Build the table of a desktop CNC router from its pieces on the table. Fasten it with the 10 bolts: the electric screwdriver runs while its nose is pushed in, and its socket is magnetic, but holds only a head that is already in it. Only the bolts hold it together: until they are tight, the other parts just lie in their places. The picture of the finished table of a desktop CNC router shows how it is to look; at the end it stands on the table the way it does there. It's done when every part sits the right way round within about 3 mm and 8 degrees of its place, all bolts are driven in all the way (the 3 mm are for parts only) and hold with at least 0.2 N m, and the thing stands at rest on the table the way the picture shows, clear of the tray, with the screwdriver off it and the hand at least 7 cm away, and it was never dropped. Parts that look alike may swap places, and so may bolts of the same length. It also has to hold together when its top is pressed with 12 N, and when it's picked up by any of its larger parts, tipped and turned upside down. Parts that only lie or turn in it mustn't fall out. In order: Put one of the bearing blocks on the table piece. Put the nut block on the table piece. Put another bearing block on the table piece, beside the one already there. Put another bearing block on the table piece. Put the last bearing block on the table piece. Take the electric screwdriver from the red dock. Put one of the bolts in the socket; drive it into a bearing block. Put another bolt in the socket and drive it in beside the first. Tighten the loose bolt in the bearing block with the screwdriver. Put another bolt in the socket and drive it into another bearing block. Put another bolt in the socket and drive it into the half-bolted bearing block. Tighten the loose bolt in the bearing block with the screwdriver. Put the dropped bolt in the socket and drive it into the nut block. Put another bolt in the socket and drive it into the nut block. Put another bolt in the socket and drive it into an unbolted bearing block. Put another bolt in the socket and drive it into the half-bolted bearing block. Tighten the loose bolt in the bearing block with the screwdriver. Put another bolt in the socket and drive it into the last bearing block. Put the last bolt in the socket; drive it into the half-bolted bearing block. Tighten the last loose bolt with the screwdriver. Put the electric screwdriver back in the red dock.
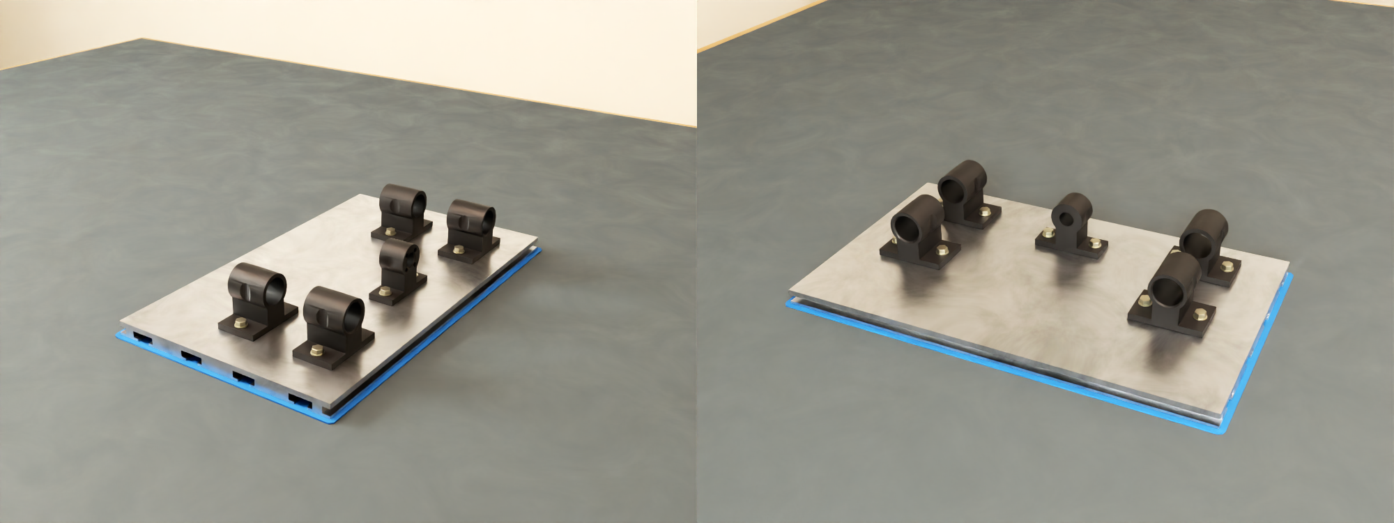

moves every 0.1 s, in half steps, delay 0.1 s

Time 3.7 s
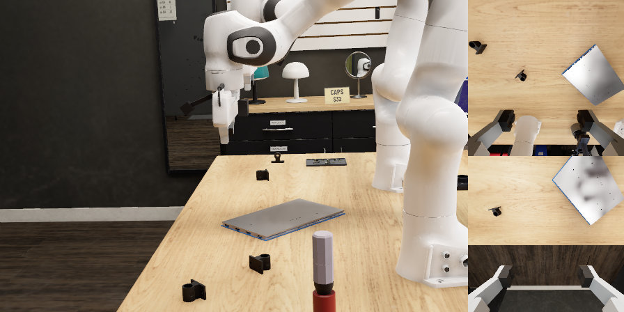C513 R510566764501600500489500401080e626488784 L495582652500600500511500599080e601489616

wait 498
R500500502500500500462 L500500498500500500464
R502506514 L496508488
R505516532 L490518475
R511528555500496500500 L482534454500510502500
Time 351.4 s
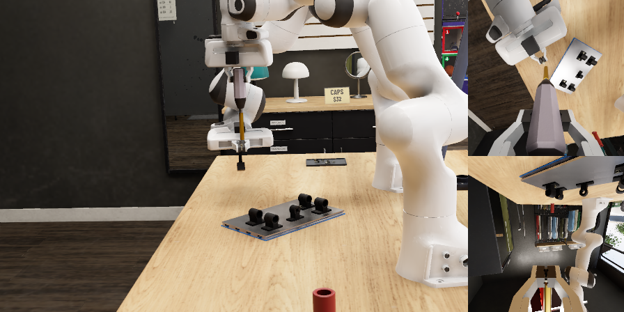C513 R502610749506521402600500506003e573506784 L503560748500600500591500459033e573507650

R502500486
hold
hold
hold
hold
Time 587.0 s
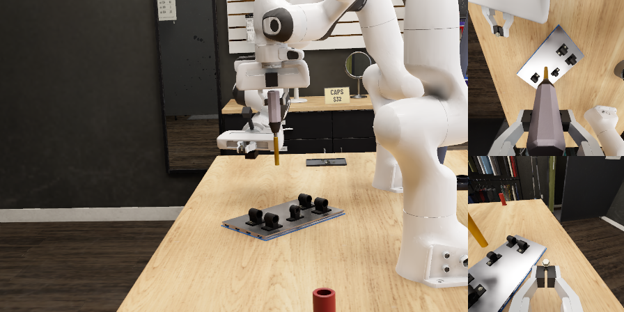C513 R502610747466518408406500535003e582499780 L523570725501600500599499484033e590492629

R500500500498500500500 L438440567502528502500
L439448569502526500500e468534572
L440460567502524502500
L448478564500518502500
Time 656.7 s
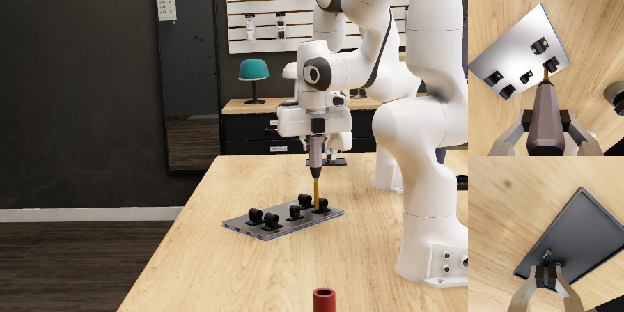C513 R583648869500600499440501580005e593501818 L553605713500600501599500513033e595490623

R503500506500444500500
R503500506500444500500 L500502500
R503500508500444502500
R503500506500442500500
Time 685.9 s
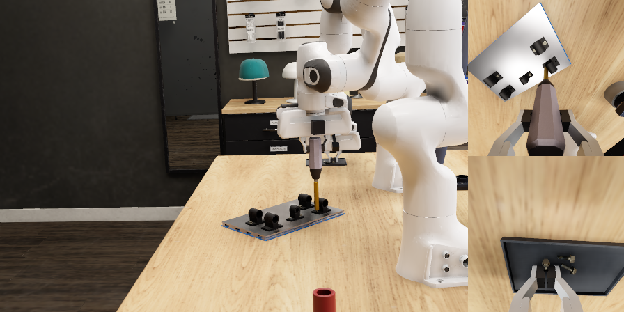C513 R585652872500600499400500502003e598503827 L553606713500600501599500513033e595490624

R496450501498502500500 L500506498
R489424498496502501500
R476410488490502500500
R453414475482504499500
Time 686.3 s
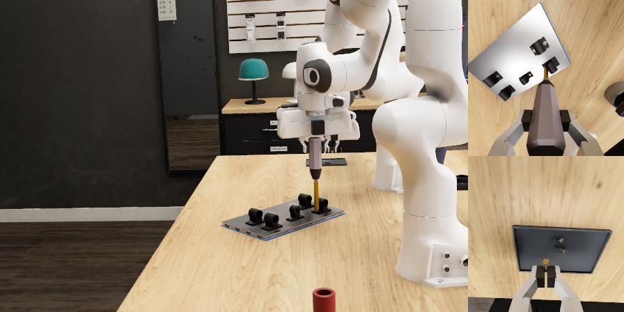C513 R584640872500600498400500504003e602497817 L553606713500600501599500513033e595490624

R433432463474506500500 L502508500
R415450455470506501500
R405466451468506503500
R402478449468506503500
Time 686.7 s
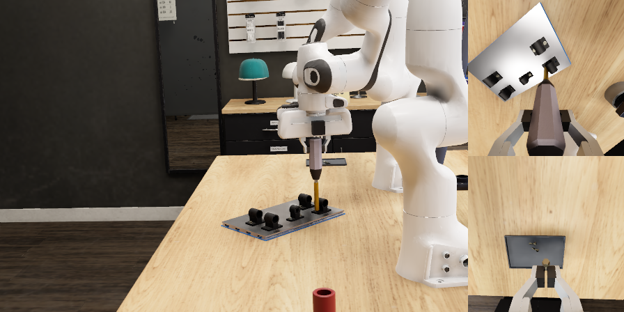C513 R569627864499598480400501508003e611491805 L553606713500600501599500513033e595490624

R403484443466506504500 L500502498
R407488439466506504500 L500494498
R411488432468508505500 L498480498
R416488425468508505500 L498462498
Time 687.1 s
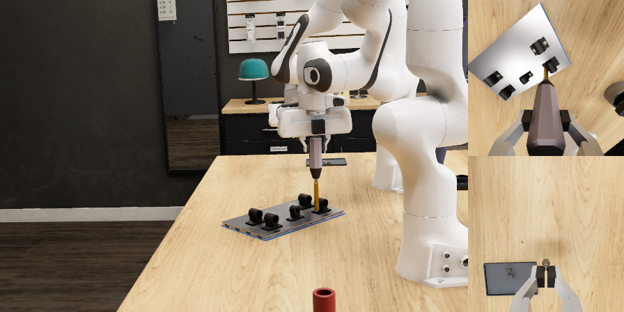C513 R549623853496591459401501513003e604493806 L553605713500600502599500513033e595490623

R419486418468508505500 L490434504498502500500
R425486415466508506500 L480416512500506500500
R430486410467506508500 L463412520500510500500
R436488409469506507500 L444416532500518500500
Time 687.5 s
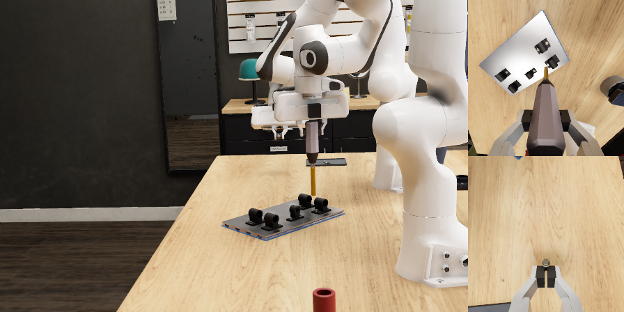C513 R533620836489580440402501518003e598494806 L550592714500600502599500510033e597489618

R441488404469508507500 L432426540500524500500
R447486401467508508500 L426430545500526500500
R455486398467508508500 L426434545500524500500
R460486395469508507500 L427436547500524502500
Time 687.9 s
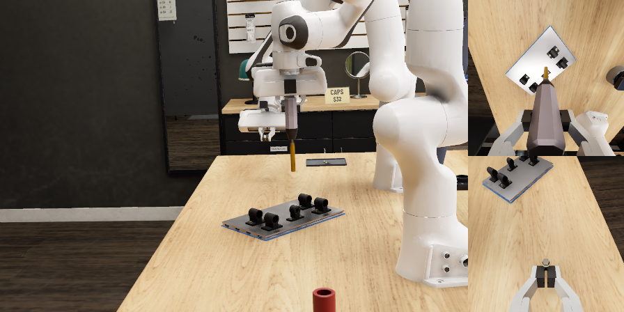C513 R520617813482562423403501524003e593496804 L534575724501600501600499491033e593490624

R466486392469508509500 L425440547500524502500
R472486391469508509500 L425444549502526502500
R478486390469508509500 L425450551502526500500e470528564
R480486392469508509500 L426454555500524500500
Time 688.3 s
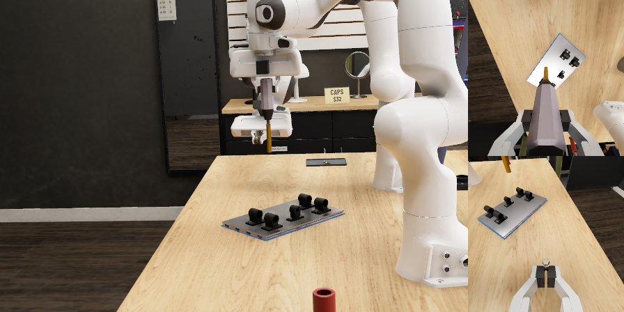C513 R513614790474543414404500529003e591496801 L518563734501600501596499471033e586495636

R482488393469508509500 L432464556500522502500
R482490392471506509500e481508495 L440480553500516502500
R478492392477506508500 L453494546502510502500
R474492395483504505500 L469502536
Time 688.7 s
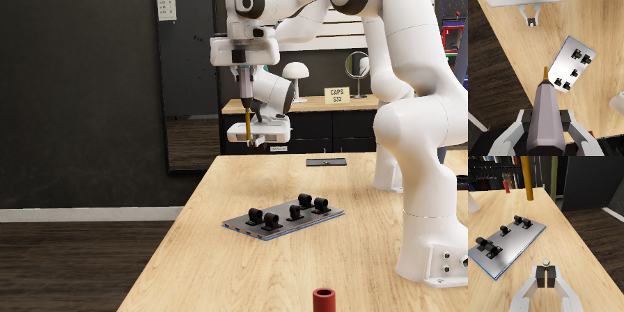C513 R510611771468526409406500533003e589497800 L506559744501600500592499460033e580502647

R473494401490502504500 L481500521500502502500
R476498415 L493500509
R479502435
R484502454500502500500
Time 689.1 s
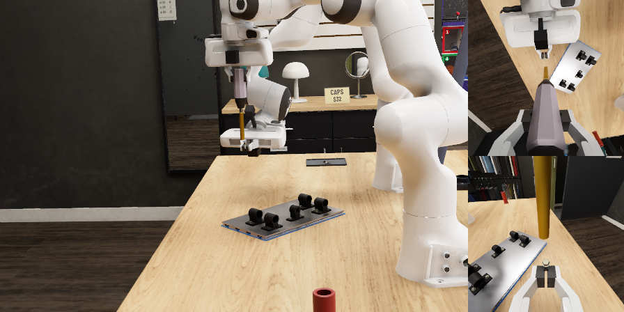C513 R504610752467519408406500534003e585498796 L503559748501600500591500459033e577507653

R491502471 L500496500
hold
hold
hold
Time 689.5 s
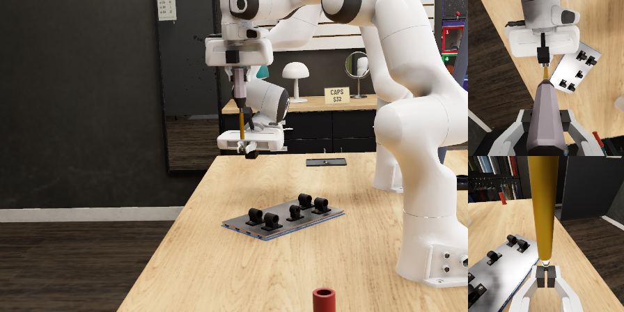C513 R503611747466519408406500535003e583499794 L503559748501600501591500459033e577507653

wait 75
L500500500
L498504498
L497508496
L497510496
L498508498
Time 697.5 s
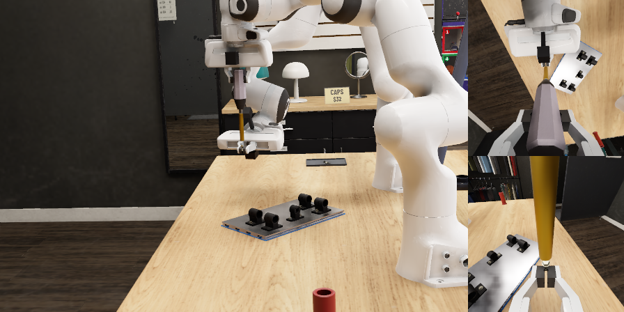C513 R503611747466519408406500535003e583499794 L503561748501600500591500459033e577507653

L498506500
L500506500
L500504500
L500502500
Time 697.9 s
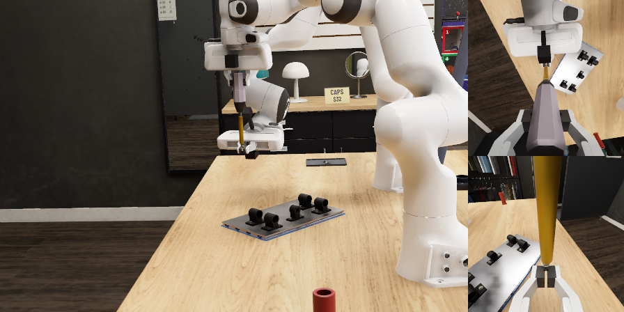C513 R503611747466519408406500535003e583499794 L503563748501600501591500459033e577507653

L500502500
L500504500500496500500
L500500498502482500500
R500498498 L500500498502468500500
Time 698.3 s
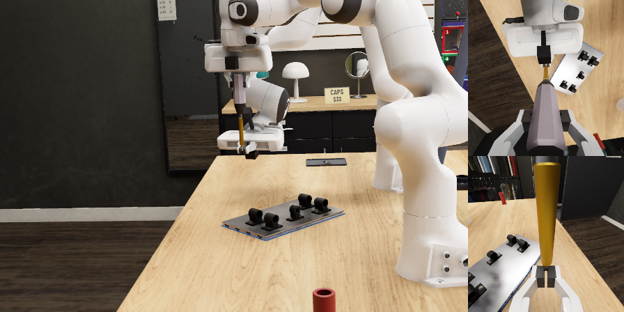C513 R503611747466520408406500535003e583499794 L503563748501600501592500461033e577507653

L500500498500462500500
L502500500500462500500
L500500500500462500500
L500500500500462500500
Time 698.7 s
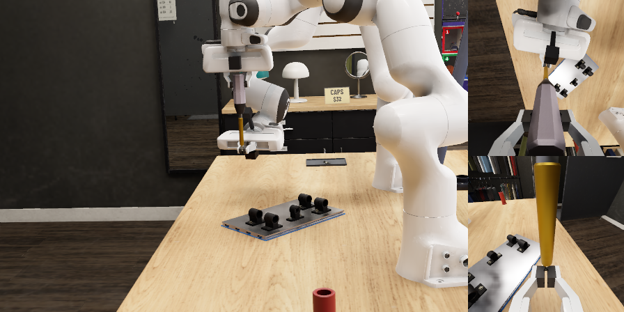C513 R503611747466520408406500535003e583499794 L503563747500600502599500488033e577506653

L500500500500462500500
L500500500500462500500
L500500500500462500500
L500502500500462500500
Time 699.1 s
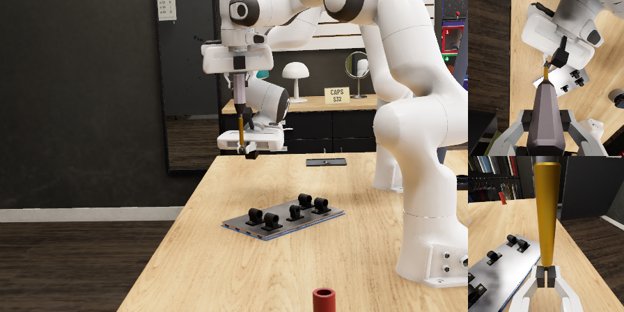C513 R503611747466520408406500535003e583499794 L503563747500600502598500518033e578506653

L500502500500462500500
L500502500500462498500e508504509
L500500500500462498500
L500502500498462500500
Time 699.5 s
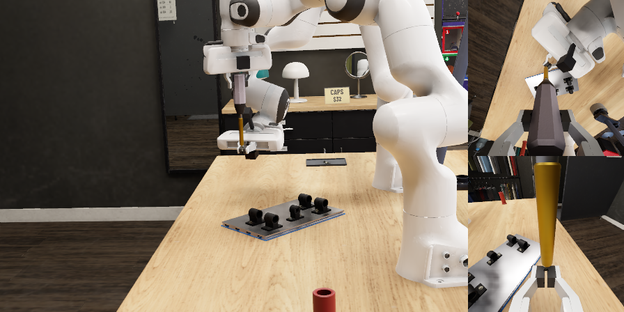C513 R503611747466520408406500535003e583499794 L502563747500600502591500542033e579506654

L500502500500460500500
L500502500500464500500
L500500500500480500500
hold
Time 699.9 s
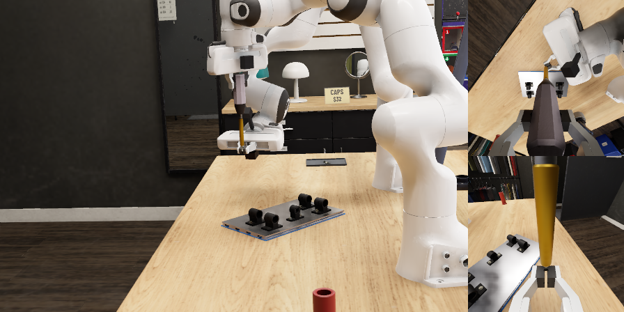C513 R503611747466520408406500535003e583499794 L502563747499600501574500568033e580507655

hold
hold
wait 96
L500500500500504500500
L500498500500510500500
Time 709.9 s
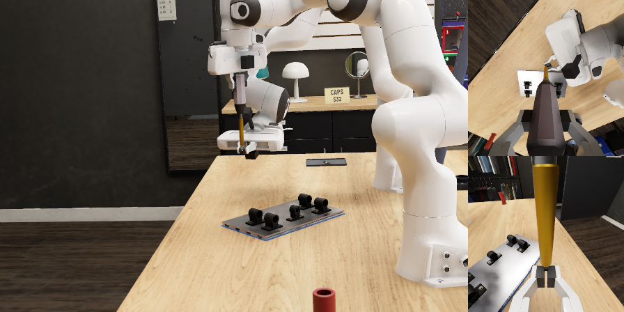C513 R503611747466520408406500535003e583499794 L502563747499600501574500568033e580507655

L500498500500518500500
L500500500500522500500
L500500500502528500500
L500500500502534500500
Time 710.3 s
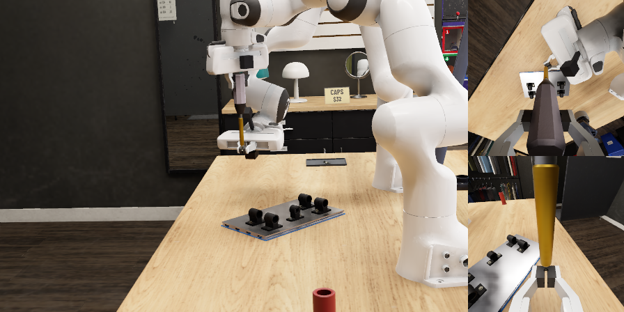C513 R503610747466520408406500535003e583499794 L502563747499600501581500559033e579507654

L500500500500538500500
L500500500500540500500
L500496500500538500500
L500496500500538500500
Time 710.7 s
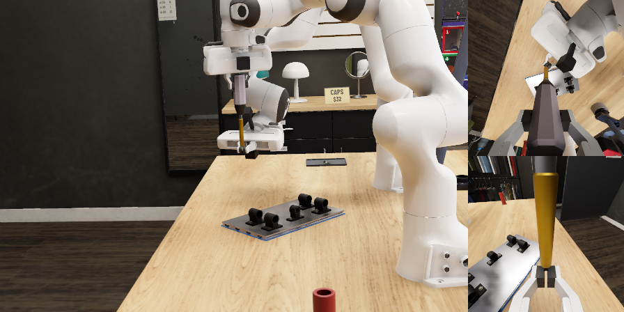C513 R503610747466519408406500535003e583499794 L502564747500600501595500530033e578507653

L500496500500538500500
L500496500502538500500
L500498500500538500500
L500498500500538500500
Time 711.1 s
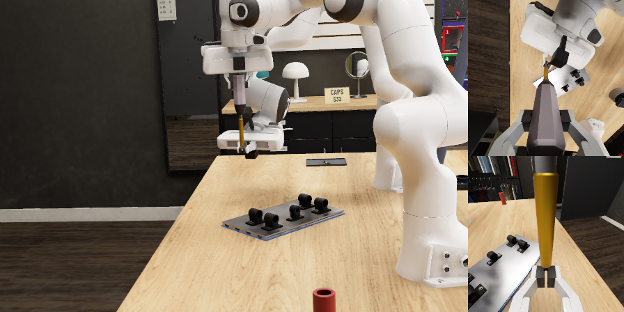C513 R503610747466519408406500535003e583499794 L503564747500600501600500506033e578506653

L500498500500538500500
L500498500500538500500
L500498500500538500500
L500498500500536500500
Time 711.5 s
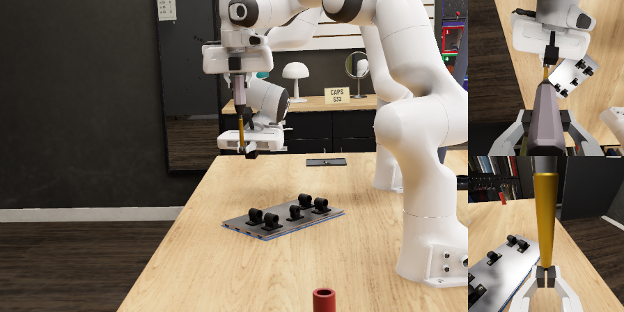C513 R503610747466519408406500535003e583499794 L503564747501600501596500473033e577507652

L500498500500524500500
L500498500500510500500
hold
hold
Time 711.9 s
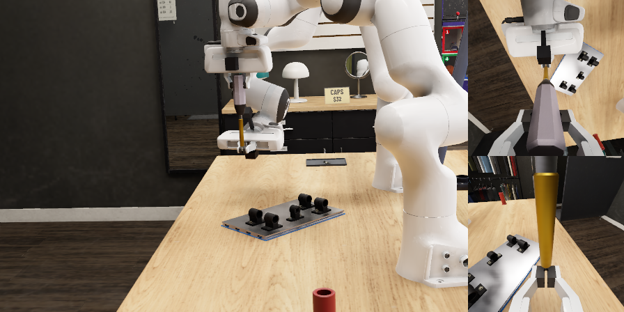C513 R503610747466519408406500535003e583499794 L503564747501600501591500459033e576507652

hold
hold
hold
L500498500500502500500
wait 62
R500500500500500500519
hold
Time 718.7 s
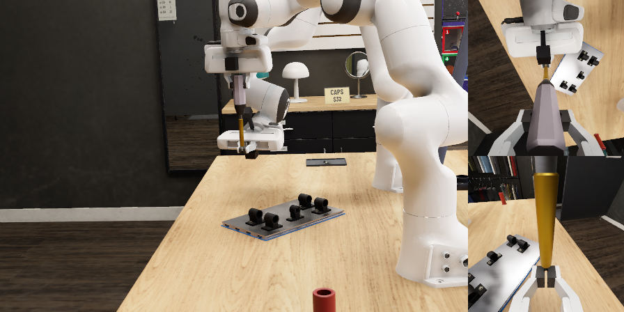C513 R503610747466519408406500535003e583499794 L503564747501600501591500458033e576507652

hold
hold
hold
hold
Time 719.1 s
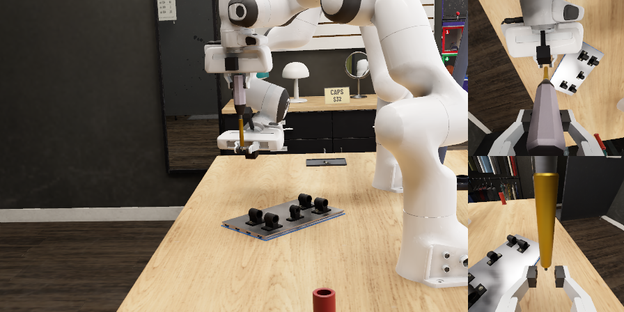C513 R503610747466519408406500535022e583499794 L503564747501600501591500458033e576507652

R501500508 L497498492
R508496525 L492498479
R514492548500500500490 L500500464502496500500
R520490572 L526508449502492500500
R521496592504504499500 L554516444500486500500
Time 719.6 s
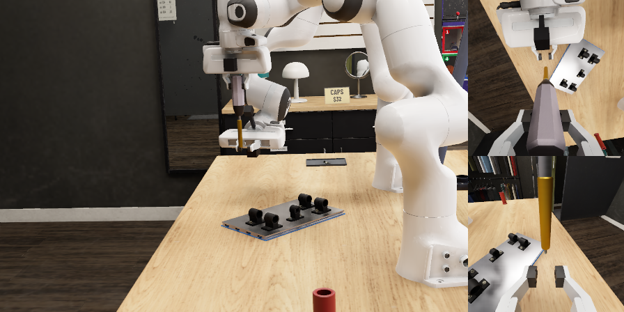C513 R505609754466519408406500535021e586497796 L503565742501600502592500460033e579502646

R521502600508508497500 L577522453498480500500
R517506603515514493500 L587524461498478500500
R516510607523520490500 L594524468500478498500
R514510607526524487500 L592526470500476498500
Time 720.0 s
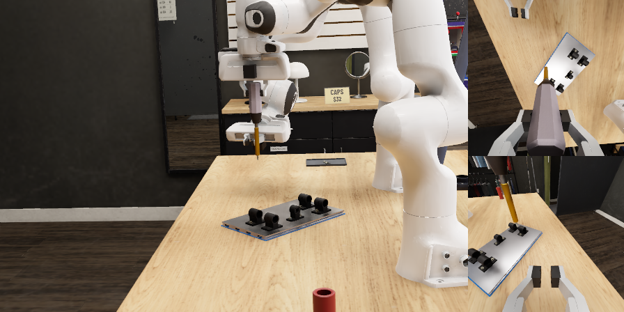C513 R509610775459528413409500542012e593495798 L519570732500600502597501474033e588494633

R514514605526526486500 L593528474498476498500
R516514605528528483500 L594528478498476498500
R520514604527528481500 L592530479500476498500
R525514603525528480500 L589534477500476500500
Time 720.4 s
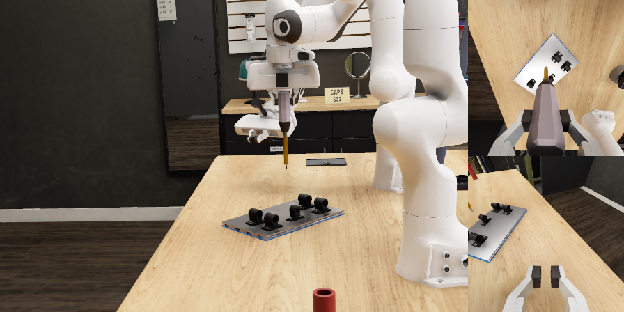C513 R513613797449548429419501559012e601492798 L538576727500600502600500493033e594490624

R534516604525528480500 L589538477500478500500
R541514601525528478500 L582546478500480498500
R546514596523528478500 L566558481498482498500
R552514593522528476500 L546566486498488498500
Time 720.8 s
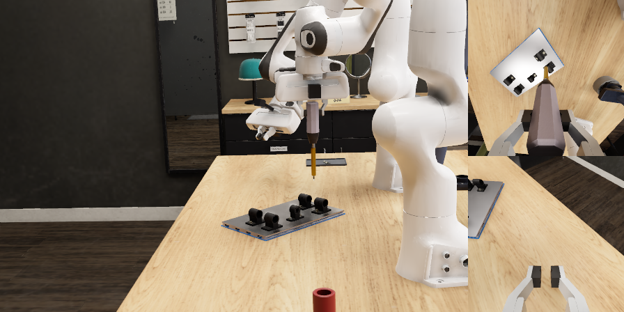C513 R519615816445564447431501572012e605491797 L554584722500600502600500508033e597489618

R560516591522526474500 L523564492
R563516587520526474500 L505554495
R569516584518528473500 L500540498
R574514579518528473500 L500522500
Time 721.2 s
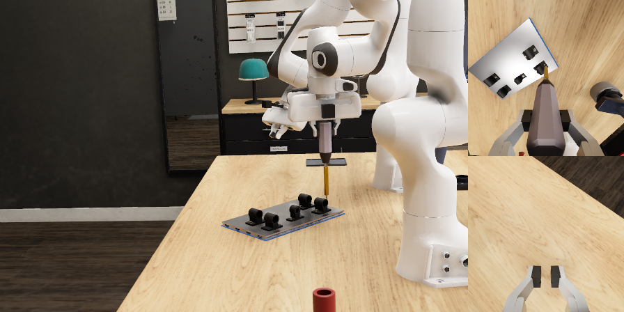C513 R534619837451581469449501586012e610490797 L561599720500600501599499513033e597490623

R579514574515528471500 L498508500
R582514567513528471500
R586514563513528469500 L500498500
R590516556511528470500
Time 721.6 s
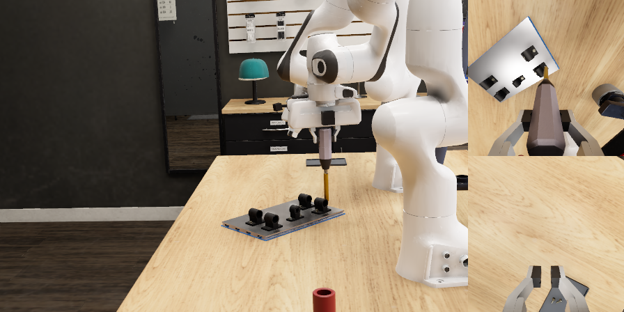C513 R548622850462591484465501594012e612490797 L560601720500600501599499513033e597490624

R593516549509526470500
R597522545509526468500
R594530543507526468500
R585546536505524471500
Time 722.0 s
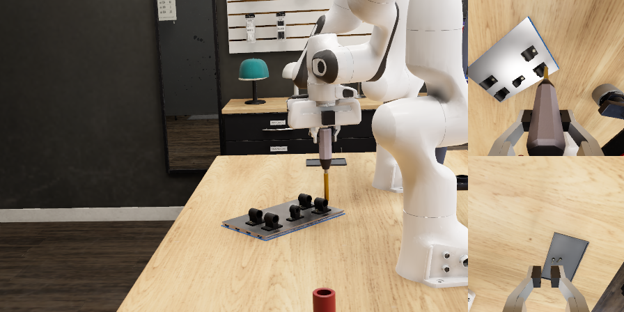C513 R568625861482598496484501599012e615489799 L561601720500600501599499513033e597490624

R570564529502520477500
R548576518501514484500
R524576510
R509564503502502498500
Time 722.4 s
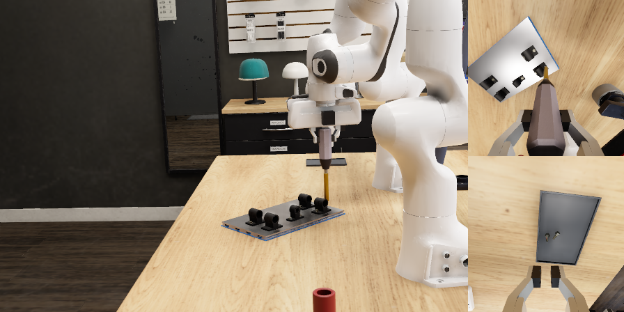C513 R584639868499600499500501600012e606495815 L561601720500600501599500513033e597490624

R502548500e461530543
R498528502
R498512500
R500504500
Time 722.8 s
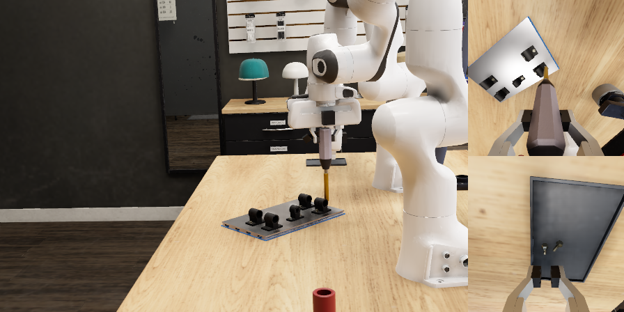C513 R584648868499600499500501600012e601499822 L561601720500600501599499513033e597490624

hold
hold
hold
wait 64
R500504500 L498500498
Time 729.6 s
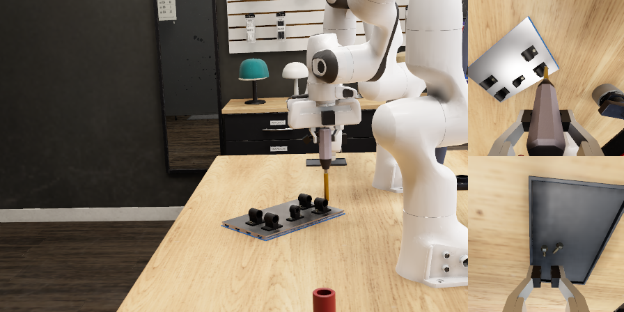C513 R584648868500600499500501600012e601499822 L560601720500600501599499513033e597490624

R500510500 L493504497
R500512498 L493506497
R500512500 L498504498
R500510500 L500502498
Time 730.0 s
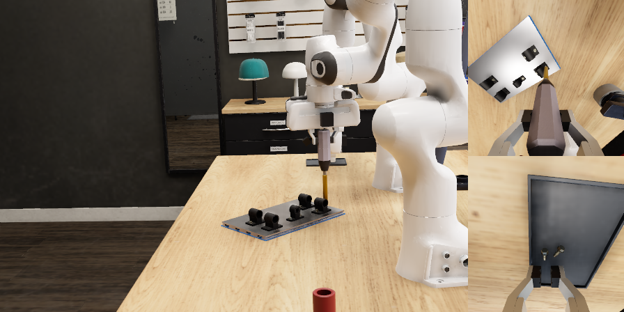C513 R584650868500600499500501600012e600501824 L560602720500600501599499513033e596490624

R500508500
R500504500 L498500500
R502504500
R498504498 L500500500
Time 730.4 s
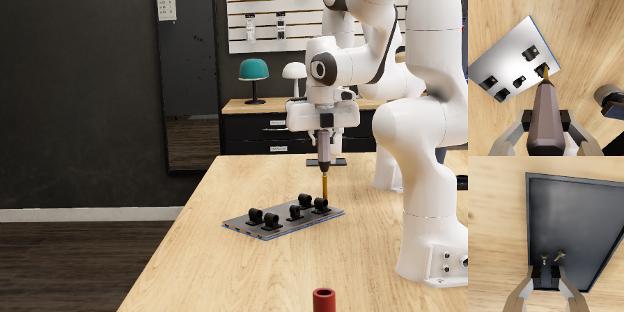C513 R584652868500600499500501600012e599502825 L559603720500600501599499513033e596490625

R492502499
R488500500
R490500500 L500500500
R494502499
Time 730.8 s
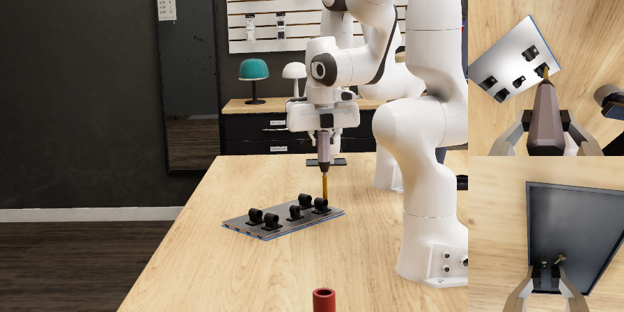C513 R582652868500600499500501600012e599502825 L559603720500600501599499513033e596490625

Re487502496 L500502500
L500500500
hold
R500500502
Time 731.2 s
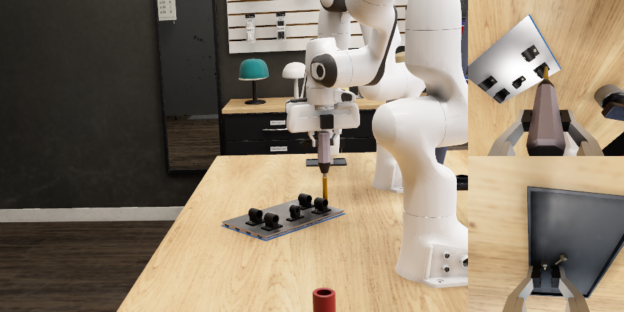C513 R582652868499600499500501600012e597502825 L559604720500600501599499513033e596490625

hold
hold
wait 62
L500500500
L502502498
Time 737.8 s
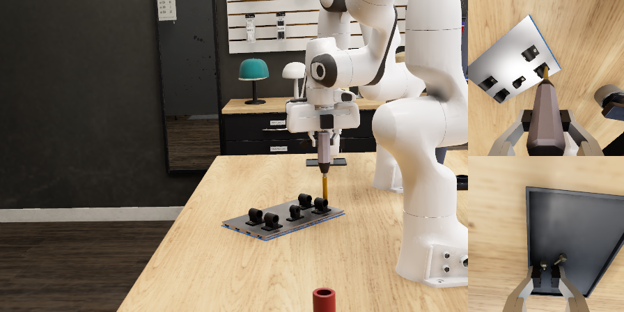C513 R582652868500600499500501600012e597502825 L559604720500600501599499513033e596490625

L502504498
L502502498
L500502498
hold
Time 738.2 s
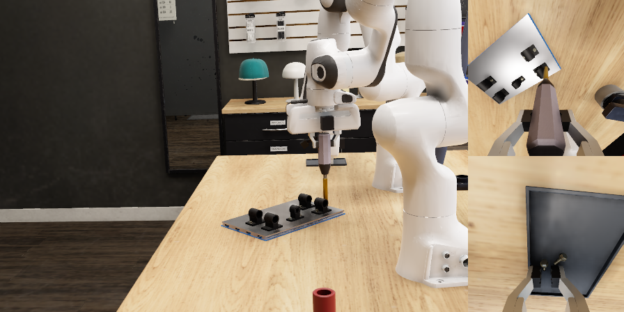C513 R582652868500600499500501600012e597502825 L560604719500600501599499513033e596490625

L500500500
hold
L500500500
L500502500
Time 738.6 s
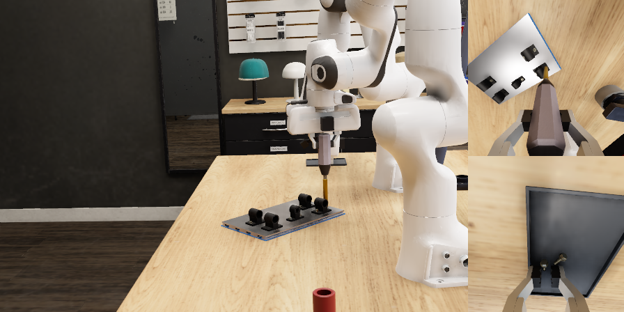C513 R582652868500600499500501600012e597502825 L560605719500600501599499513033e596490625

hold
L500502500
hold
hold
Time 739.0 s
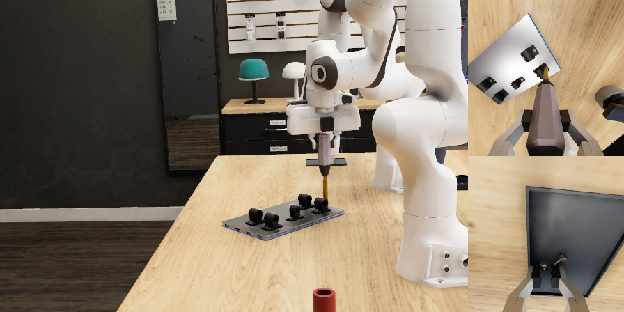C513 R582652868500600499500501600012e597502825 L560605719500600501599499513033e596490626

hold
hold
hold
hold
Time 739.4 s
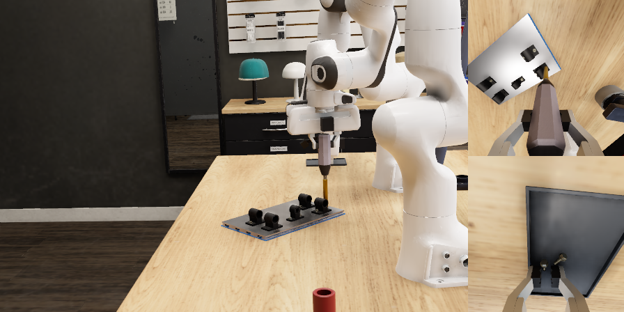C513 R582652868500600499500501600012e597502825 L560605719500600501599499513033e596490626

hold
hold
hold
hold
